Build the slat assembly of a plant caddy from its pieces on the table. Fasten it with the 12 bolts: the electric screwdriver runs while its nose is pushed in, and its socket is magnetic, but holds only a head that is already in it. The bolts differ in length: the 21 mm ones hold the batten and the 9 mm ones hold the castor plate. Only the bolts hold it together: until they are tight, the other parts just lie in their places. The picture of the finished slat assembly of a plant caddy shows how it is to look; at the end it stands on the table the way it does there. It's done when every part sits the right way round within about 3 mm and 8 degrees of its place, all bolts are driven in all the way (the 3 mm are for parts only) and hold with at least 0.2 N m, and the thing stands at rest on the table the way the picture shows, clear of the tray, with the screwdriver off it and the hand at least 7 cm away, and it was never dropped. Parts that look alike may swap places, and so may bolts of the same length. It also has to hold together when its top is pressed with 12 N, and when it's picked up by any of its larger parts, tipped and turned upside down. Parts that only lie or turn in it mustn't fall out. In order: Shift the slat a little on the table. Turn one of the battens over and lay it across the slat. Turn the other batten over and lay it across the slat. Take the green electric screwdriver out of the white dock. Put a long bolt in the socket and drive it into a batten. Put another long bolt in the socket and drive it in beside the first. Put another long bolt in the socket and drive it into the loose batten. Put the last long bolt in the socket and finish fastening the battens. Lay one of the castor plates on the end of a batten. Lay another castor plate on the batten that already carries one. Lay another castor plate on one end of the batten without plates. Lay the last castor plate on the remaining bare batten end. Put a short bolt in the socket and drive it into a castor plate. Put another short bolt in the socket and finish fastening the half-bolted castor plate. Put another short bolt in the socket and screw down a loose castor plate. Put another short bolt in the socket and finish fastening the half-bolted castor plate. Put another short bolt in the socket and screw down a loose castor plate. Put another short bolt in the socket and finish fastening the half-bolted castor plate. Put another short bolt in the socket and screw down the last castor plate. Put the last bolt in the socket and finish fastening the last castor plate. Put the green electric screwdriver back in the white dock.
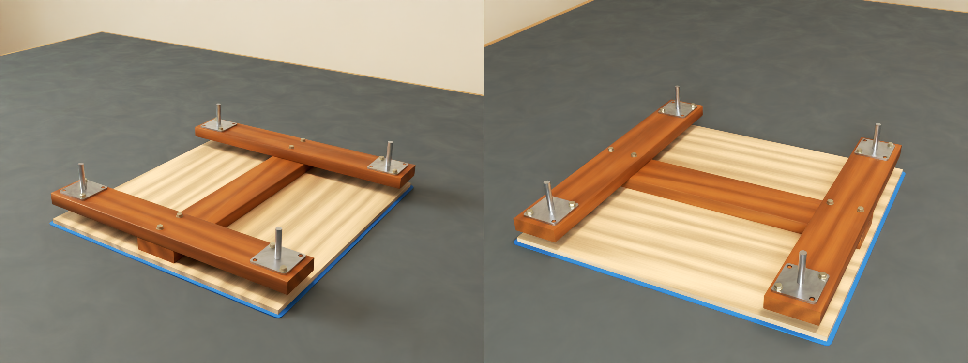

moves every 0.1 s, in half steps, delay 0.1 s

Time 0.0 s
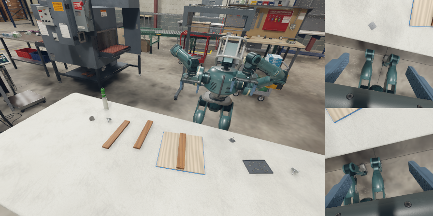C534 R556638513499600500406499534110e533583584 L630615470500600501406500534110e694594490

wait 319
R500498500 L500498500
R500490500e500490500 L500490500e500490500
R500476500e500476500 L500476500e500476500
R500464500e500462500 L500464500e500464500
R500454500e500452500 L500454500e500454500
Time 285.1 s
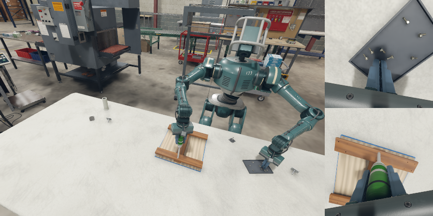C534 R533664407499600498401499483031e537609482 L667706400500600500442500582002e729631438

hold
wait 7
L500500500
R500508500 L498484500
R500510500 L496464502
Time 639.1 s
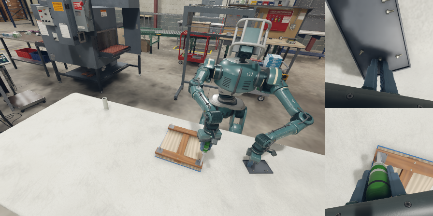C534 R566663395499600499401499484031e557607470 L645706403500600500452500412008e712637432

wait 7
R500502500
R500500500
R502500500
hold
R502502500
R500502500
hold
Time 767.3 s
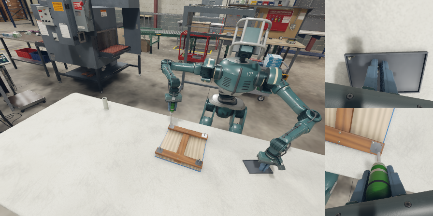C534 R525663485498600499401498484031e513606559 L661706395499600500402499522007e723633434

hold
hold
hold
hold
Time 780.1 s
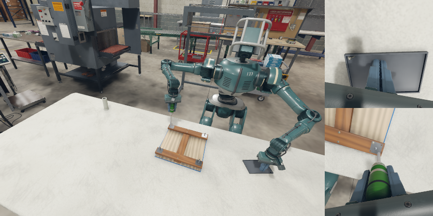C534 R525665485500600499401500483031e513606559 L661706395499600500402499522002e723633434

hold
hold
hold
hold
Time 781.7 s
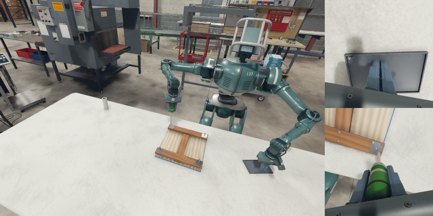C534 R525665485500600499401499484031e513606559 L661706395500600500402499522002e723633434

hold
hold
R500504498
R500506498
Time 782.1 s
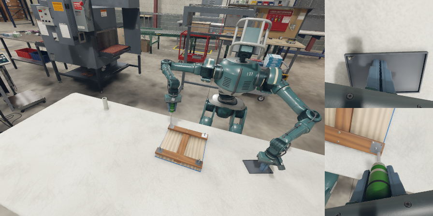C534 R525665485499600499401499484031e513606559 L661706395499600500402499522002e723633434

hold
hold
hold
hold
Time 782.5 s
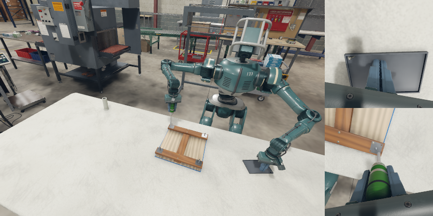C534 R525665485499600499401499484031e513606559 L661706395499600500402499522002e723633434

hold
hold
hold
hold
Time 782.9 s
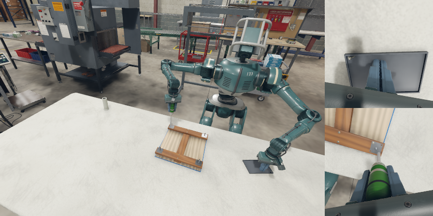C534 R525665485499600499401499484031e513606559 L661706395499600500402499522002e723633434

hold
hold
hold
hold
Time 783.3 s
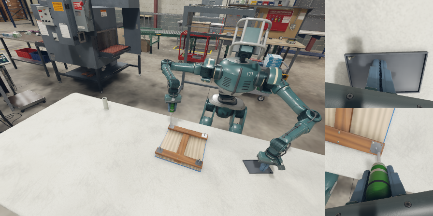C534 R525665485499600499401499484031e513606559 L661706395499600500402499522002e723633434

hold
hold
hold
hold
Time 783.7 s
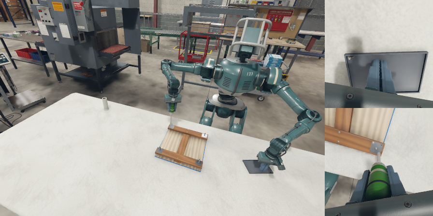C534 R525665485499600499401499484031e513606559 L661706395499600500402499522002e723633434

hold
hold
hold
hold
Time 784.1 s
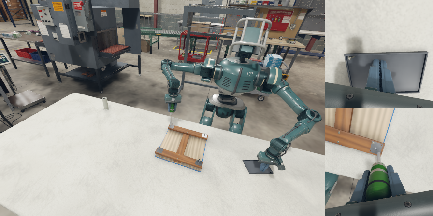C534 R525665485499600499401499484031e513606559 L661706395499600500402499522002e723633434

hold
hold
hold
hold
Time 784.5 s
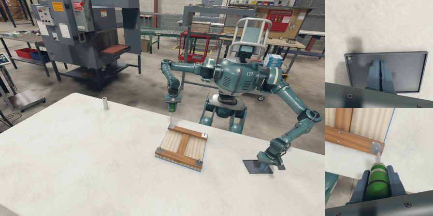C534 R525665485499600499401499484031e513606559 L661706395499600500402499522002e723633434

hold
hold
hold
hold
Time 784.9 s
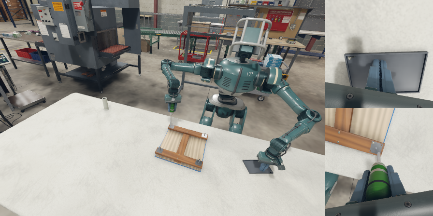C534 R525665485499600499401499484031e513606559 L661706395499600500402499522002e723633434

hold
hold
hold
hold
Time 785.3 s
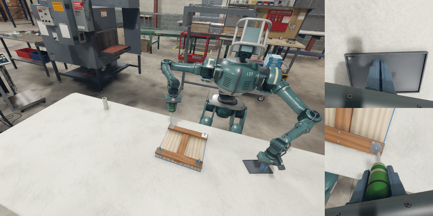C534 R525665485499600499401499484031e513606559 L661706395499600500402499522002e723633434

hold
R500502500
R500500502
R500500502
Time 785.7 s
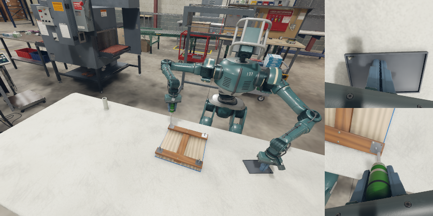C534 R525665485499600499401499483031e513606559 L661706395500600500402499522002e723633434

hold
hold
hold
R500502500
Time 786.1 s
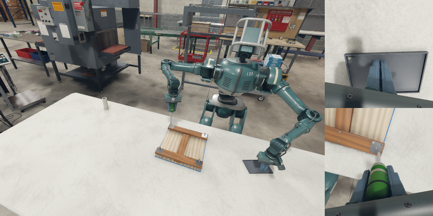C534 R525665485499600498401499483031e513606559 L661706395500600500402499522002e723633434

R500504500
hold
hold
hold
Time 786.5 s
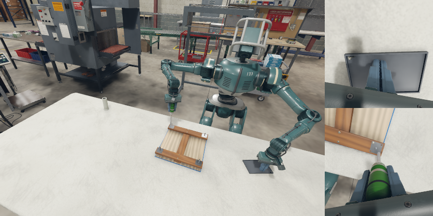C534 R525665485499600498401499483031e513606559 L661706395499600500402499522002e723633434

hold
hold
hold
hold
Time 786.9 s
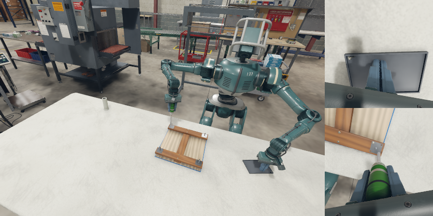C534 R525665485499600498401499483031e513606559 L661706395499600500402499522002e723633434

hold
hold
hold
hold
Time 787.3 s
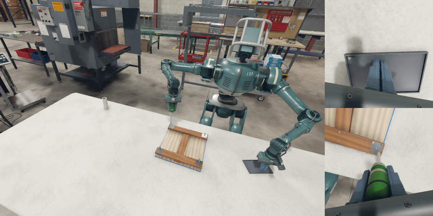C534 R525665485499600498401499483031e513606559 L661706395499600500402499522002e723633434

hold
hold
hold
hold
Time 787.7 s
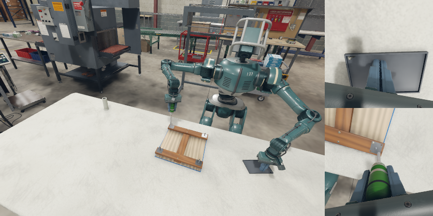C534 R525665485499600498401499483031e513606559 L661706395499600500402499522002e723633434

hold
hold
hold
hold
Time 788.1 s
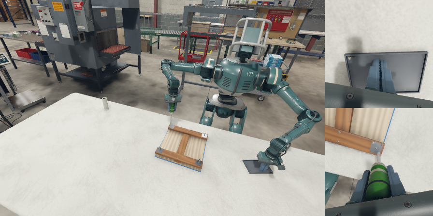C534 R525665485499600498401499483031e513606559 L661706395499600500402499522002e723633434

hold
hold
hold
hold
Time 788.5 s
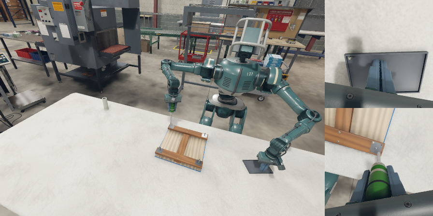C534 R525665485499600498401499483031e513606559 L661706395499600500402499522002e723633434

hold
hold
hold
hold
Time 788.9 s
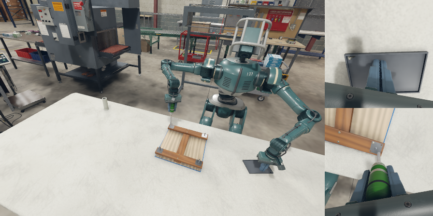C534 R525665485499600498401499483031e513606559 L661706395499600500402499522002e723633434

hold
hold
hold
hold
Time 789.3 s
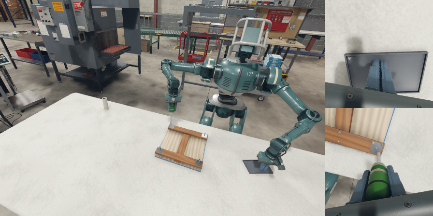C534 R525665485499600498401499483031e513606559 L661706395499600500402499522002e723633434

hold
hold
hold
hold
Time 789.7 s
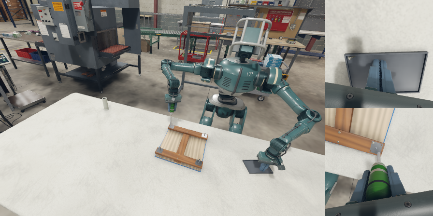C534 R525665485499600498401499483031e513606559 L661706395499600500402499522002e723633434

hold
hold
hold
hold
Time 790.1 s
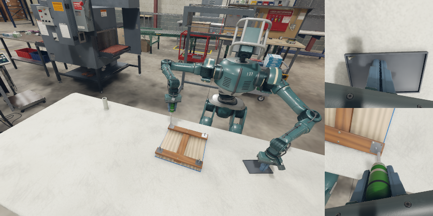C534 R525665485499600498401499483031e513606559 L661706395499600500402499522002e723633434

hold
hold
hold
hold
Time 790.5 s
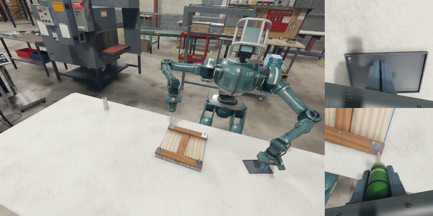C534 R525665485499600498401499483031e513606559 L661706395499600500402499522002e723633434

hold
hold
hold
hold
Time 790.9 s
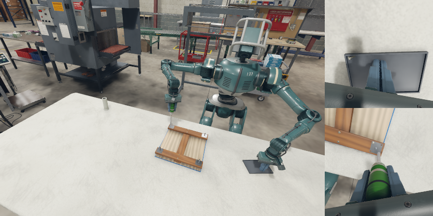C534 R525665485499600498401499483031e513606559 L661706395499600500402499522002e723633434

hold
hold
hold
hold
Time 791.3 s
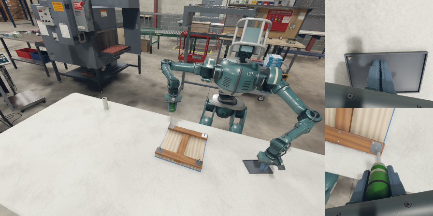C534 R525665485499600498401499483031e513606559 L661706395499600500402499522002e723633434

hold
R500506500 L500486502
R500508500 L496464504502498500500
R500510500 L483452511505486510500
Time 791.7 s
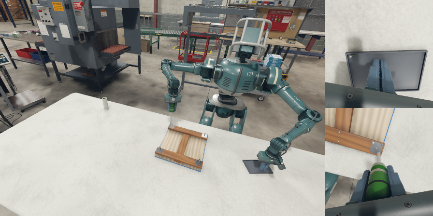C534 R525665485499600499401499484031e513606559 L661702396499600501402499521002e724632434

R500512502 L468454523512470525500
L457458530517460534500
L453462534519456536500e529500513
L451466536521456534500
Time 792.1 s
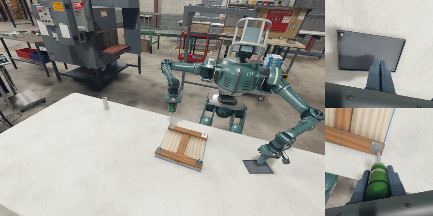C534 R525665485499600498401499484031e513606560 L653693402476597508403476492002e729631436

L451468536525458534500
R500510500 L451472536529458535500
L451472534533460533500
L453474534535462531500
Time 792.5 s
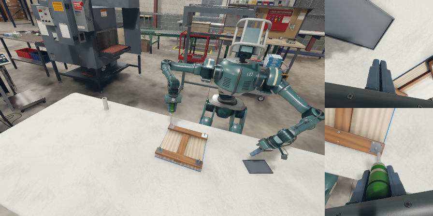C534 R525666485499600498401499483031e513607559 L642686410449584516420460455002e734634440

L453474536537464531500
L453476536540466529500
L453478534542468530500
L453480534544472530500
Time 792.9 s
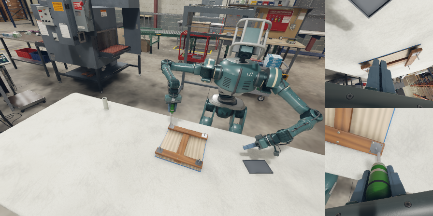C534 R525666485499600498401499483031e513607559 L631681418426564522446463425002e736639444

L453482534546474528500
L455484534548478528500
R500510502 L457486534550480528500
L463488531546484524500e490534521
